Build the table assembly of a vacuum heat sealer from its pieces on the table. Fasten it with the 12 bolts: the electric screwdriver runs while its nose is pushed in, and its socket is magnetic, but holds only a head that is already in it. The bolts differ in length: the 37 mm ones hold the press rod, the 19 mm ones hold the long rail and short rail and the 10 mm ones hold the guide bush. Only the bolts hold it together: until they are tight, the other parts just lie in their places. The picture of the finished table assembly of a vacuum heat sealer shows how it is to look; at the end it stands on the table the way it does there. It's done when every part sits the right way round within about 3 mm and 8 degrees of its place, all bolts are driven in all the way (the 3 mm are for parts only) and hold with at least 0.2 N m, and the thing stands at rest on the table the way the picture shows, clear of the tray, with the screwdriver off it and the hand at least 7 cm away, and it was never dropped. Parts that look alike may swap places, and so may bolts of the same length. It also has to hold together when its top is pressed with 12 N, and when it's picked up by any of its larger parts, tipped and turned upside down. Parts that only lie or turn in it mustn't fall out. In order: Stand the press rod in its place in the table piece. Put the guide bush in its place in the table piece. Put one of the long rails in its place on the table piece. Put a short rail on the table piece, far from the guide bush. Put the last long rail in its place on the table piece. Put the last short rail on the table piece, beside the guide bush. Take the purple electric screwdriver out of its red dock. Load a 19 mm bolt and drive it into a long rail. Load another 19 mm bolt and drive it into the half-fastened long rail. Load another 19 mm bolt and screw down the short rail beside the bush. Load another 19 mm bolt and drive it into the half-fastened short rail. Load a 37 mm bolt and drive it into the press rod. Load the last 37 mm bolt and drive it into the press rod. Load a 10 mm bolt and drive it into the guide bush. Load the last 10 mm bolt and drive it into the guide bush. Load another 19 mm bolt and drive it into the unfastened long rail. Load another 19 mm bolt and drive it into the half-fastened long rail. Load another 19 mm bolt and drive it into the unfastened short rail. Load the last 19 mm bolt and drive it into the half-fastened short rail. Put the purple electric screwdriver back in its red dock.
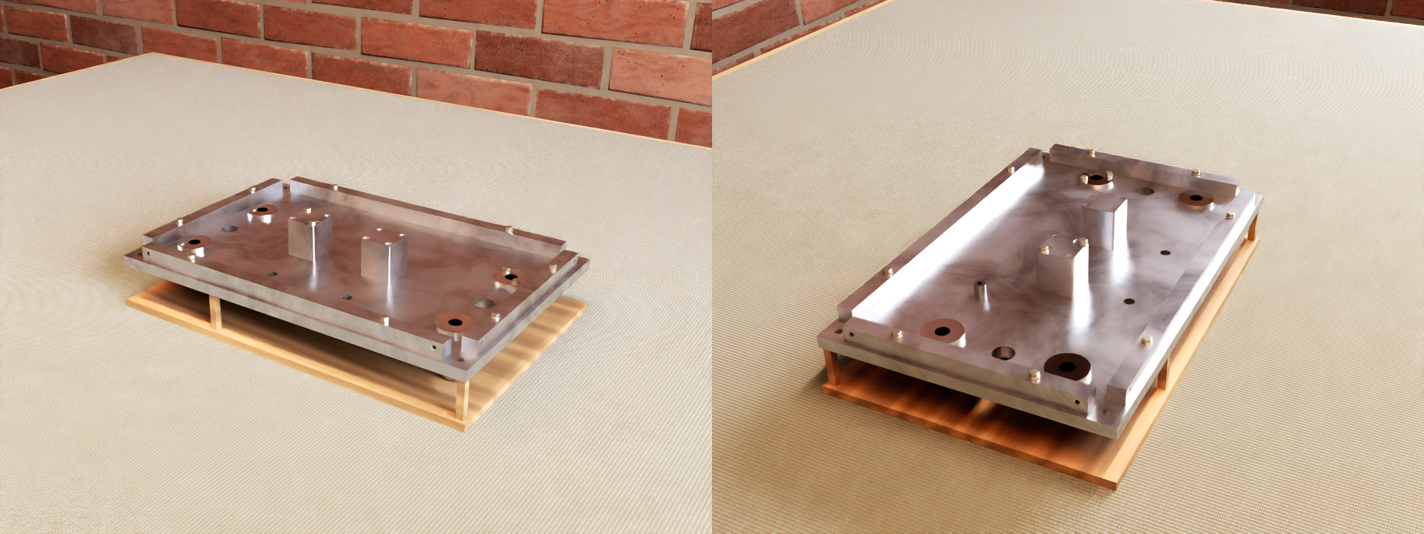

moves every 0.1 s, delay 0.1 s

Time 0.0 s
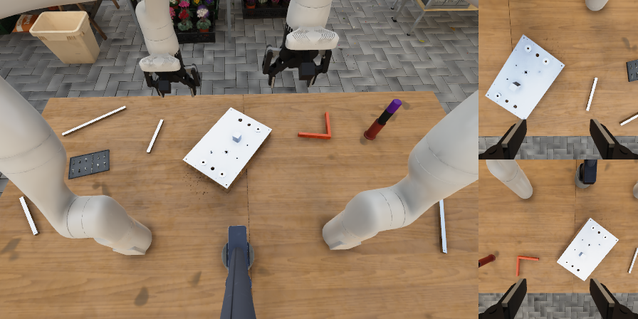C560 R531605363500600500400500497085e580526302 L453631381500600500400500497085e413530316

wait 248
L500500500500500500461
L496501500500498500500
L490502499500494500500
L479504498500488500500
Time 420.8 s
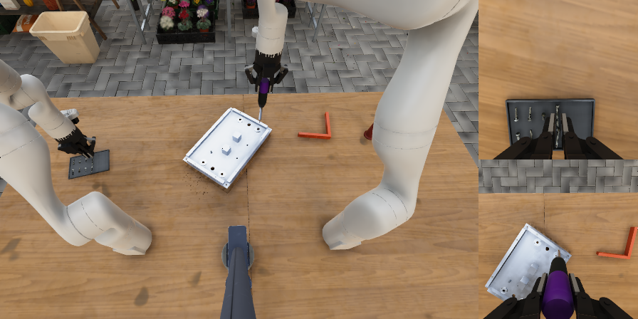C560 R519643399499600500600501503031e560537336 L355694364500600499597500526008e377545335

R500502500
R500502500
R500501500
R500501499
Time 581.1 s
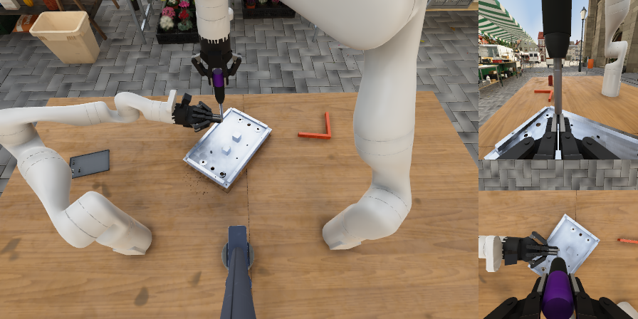C560 R484623385499600502600501503031e543541332 L481666385599512495495500400001e334639353

hold
hold
hold
hold
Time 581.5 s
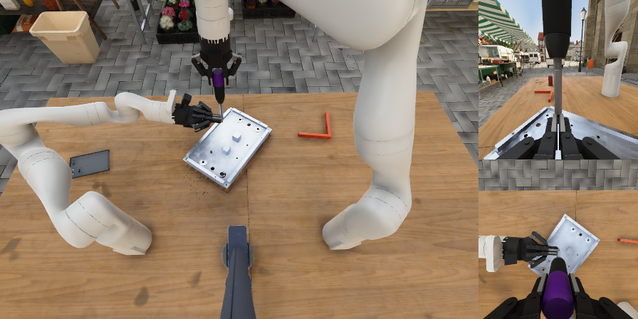C560 R484623385499600502600501503031e543541332 L481666385599511495495500400001e334640353

hold
hold
hold
hold
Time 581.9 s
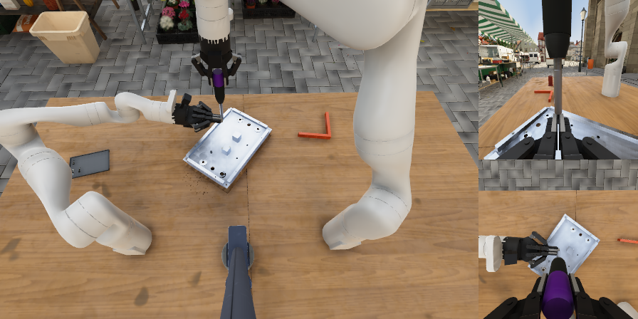C560 R484623385499600502600501503031e543541332 L481666385599511495495500400001e334640353

hold
hold
hold
L500499500500500500514
L500499500500500500509
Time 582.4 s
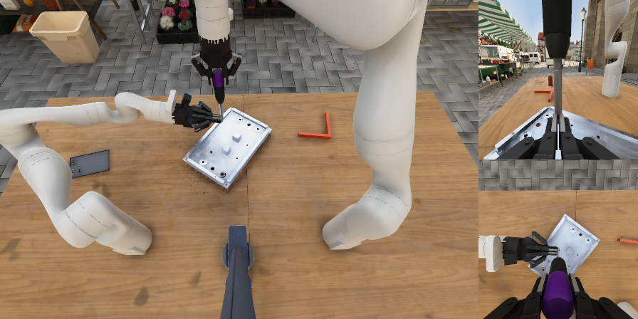C560 R484623385499600502600501503031e543541332 L481666385599511495494500400001e334639353

hold
hold
hold
L499502501
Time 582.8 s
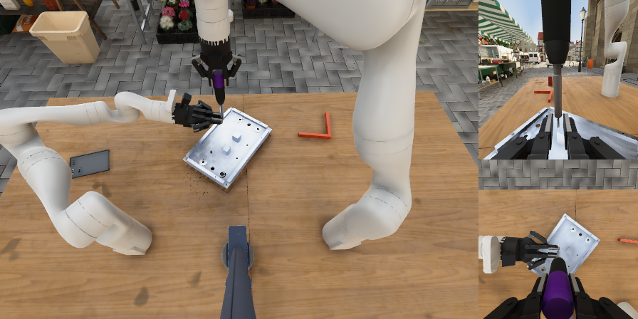C560 R484624385499600501600501503031e543541332 L481665385599511494494500400015e334639353

L497501501
L491500501
L483499501
R501499500 L471500500502500502500
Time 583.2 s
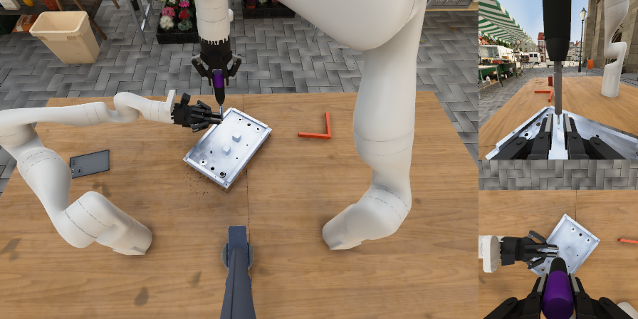C560 R484623385499600502600501503031e543541332 L478665386599511495495500400015e332639350

R503500500 L462501497505501505494
R510502499 L454503494508501508500
R519505498 L451507491511503512500
R531509496 L448509488513504515500
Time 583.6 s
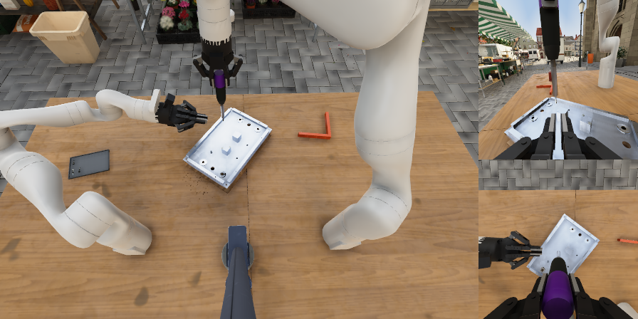C560 R487624385499600502600501503031e546539330 L462666384598520495494508401008e324627338

R541512495 L447509486514505517500
R548514494 L446510485515506518500
R550514493 L448510485515507518500
R546516492 L448510485514508518500
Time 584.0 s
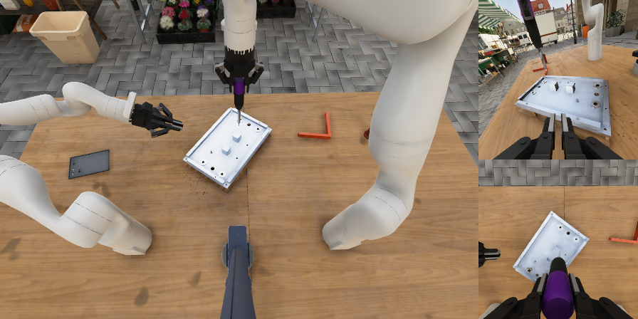C560 R504630383499600502600501503031e558533324 L439670378590544496483526405008e319608322

R540517493 L447511484513509518500
R529518495 L447511485513509518500
R519518497 L447511485512510518500
R509515498 L448510485511511519500e508465476
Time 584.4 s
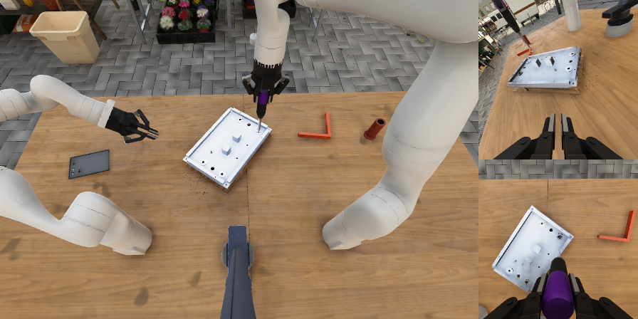C560 R519638381499600502600501503031e564531320 L417674372576565497465537414008e320594309

R504510499 L447510486511512519500
R501505500 L448510486510513518500
R500503500 L448511487509513518500
R499501500501500500500 L448510487509513519500
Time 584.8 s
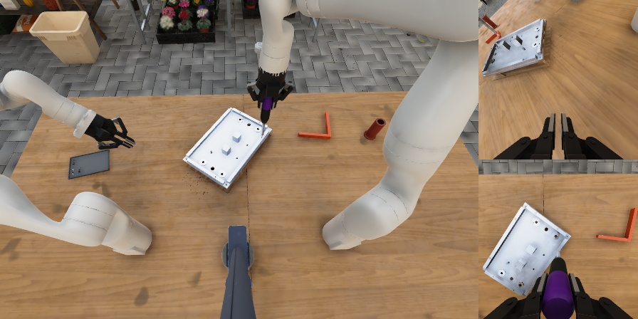C560 R521642380499600502600501503031e564531321 L395679366556583497442537428008e322584299

L447509486508513519500
L447509486507514519500
L447510487506515519500
L447509487505515519500
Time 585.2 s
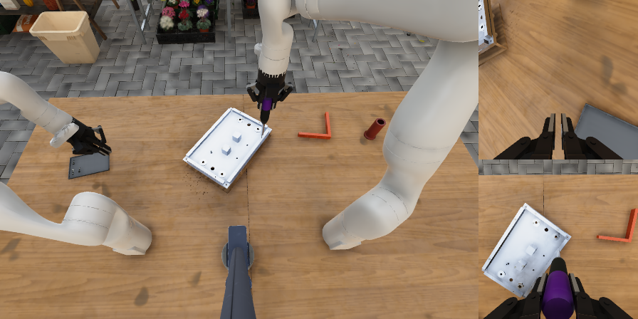C560 R521642380499600502600501503031e564531320 L373682360532595499421526445008e326576290

L447508486504514519500
L452510488503513517500
L459513490502511514500
L472516493501508510500
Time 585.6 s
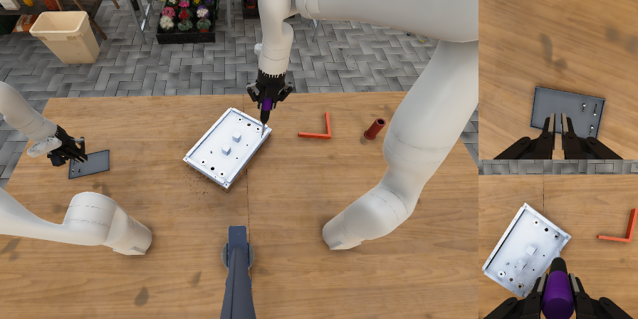C560 R521642380499600502600501503031e564531320 L352687354509600500407508463008e328572285

L483517495500505507500
L493516498500503504500
L498511500
L500506501
